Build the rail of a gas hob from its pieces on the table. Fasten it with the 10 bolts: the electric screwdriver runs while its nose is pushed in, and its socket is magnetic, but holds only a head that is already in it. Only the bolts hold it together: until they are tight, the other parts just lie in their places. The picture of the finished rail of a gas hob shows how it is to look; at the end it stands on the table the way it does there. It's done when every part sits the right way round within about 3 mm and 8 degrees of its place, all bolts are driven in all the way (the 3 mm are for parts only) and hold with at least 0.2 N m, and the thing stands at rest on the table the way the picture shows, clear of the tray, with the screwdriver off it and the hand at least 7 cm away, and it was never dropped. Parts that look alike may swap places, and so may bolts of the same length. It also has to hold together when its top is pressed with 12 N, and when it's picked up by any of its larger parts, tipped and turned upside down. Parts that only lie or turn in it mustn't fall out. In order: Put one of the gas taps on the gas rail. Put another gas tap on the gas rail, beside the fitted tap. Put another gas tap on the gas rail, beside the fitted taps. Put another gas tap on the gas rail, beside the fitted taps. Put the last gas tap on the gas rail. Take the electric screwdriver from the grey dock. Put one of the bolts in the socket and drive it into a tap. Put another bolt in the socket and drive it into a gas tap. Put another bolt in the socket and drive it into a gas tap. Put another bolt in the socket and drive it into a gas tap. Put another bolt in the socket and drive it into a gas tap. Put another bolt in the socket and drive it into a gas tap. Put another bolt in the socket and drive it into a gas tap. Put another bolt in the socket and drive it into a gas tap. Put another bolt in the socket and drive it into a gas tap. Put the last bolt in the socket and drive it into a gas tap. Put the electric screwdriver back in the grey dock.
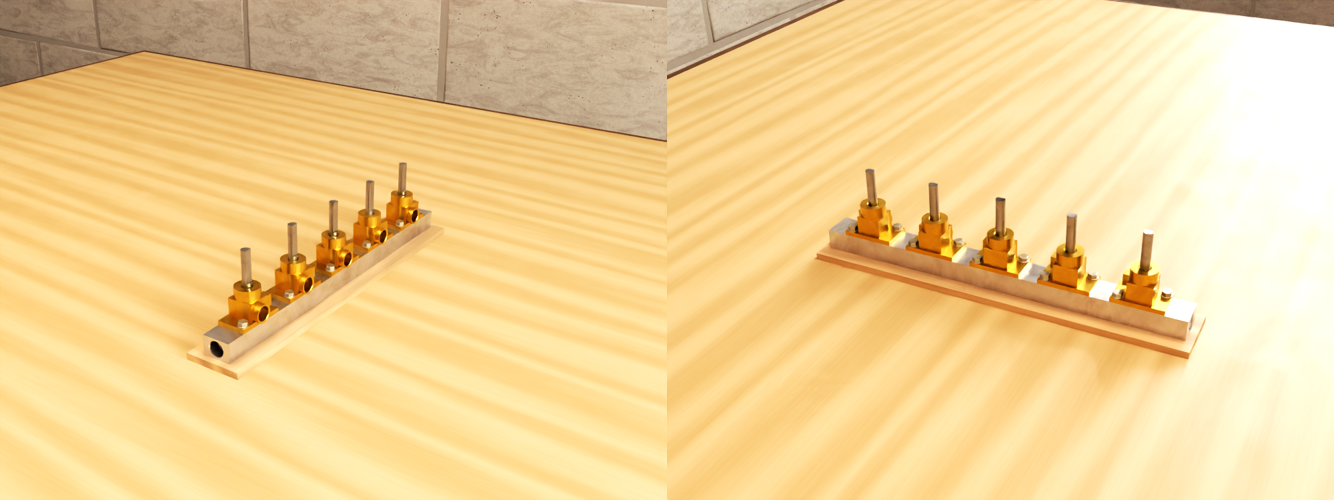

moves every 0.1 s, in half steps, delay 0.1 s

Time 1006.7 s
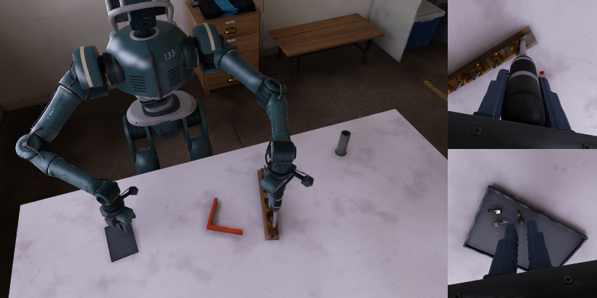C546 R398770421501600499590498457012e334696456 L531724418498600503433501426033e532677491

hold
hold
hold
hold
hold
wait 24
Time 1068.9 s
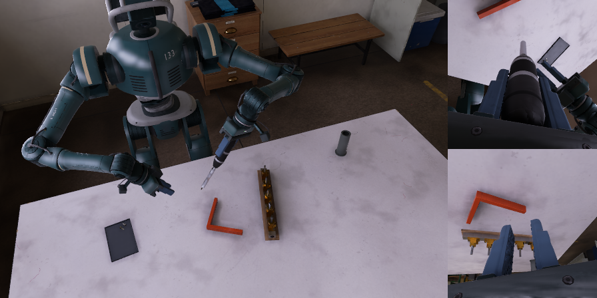C546 R442739438549585519451509586021e343693450 L491704448451586485443456431033e552682520

R413558476479476523500 L582514450512498466500
R413558476480476523500 L585510448512498466500
R413556478482476524500 L584510450512500466500
R415556478484476524500 L581512451512500466500
R417556479484476526500 L573516457511500470500
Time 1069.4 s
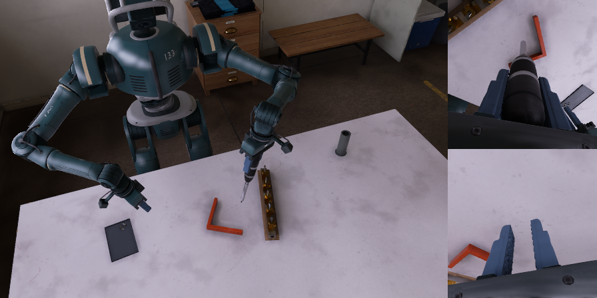C546 R416756431523597510428510569021e333691454 L516708433484599498433488427033e545674504

R417554477484476526500 L563522465509500476500
R421550478489478524500e486492506 L543532475505500483500
R430544481492480520500 L524542484502500488500
R448532486493484517500 L511546491
R467520492495490511500 L504542495
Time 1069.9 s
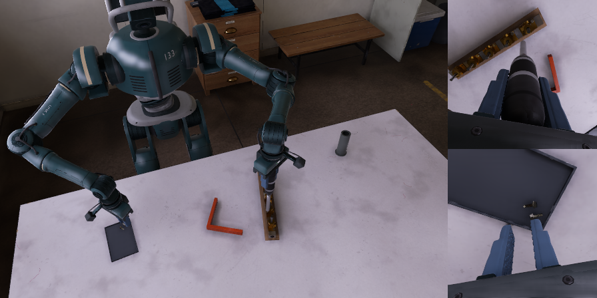C546 R396769426502600502415500553021e329690456 L526718427498600503432501426033e541675499

R485510495496496505500 L502532499
L502520501
L500510500
hold
hold
